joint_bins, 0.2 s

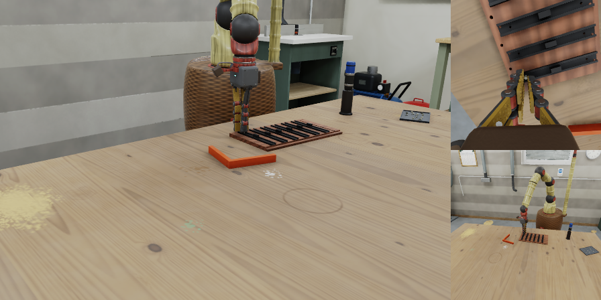R joints 7 15 36 101 0 28 -109, 523 -56 37, 0 0 -100, 98 21 0, 6. Torso joints 165. Base. Camera 1772 -334 389, -93 17 -32, 17 98 2

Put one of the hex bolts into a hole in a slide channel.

128 129 128 127 128 128 128 13 128 128 128 128
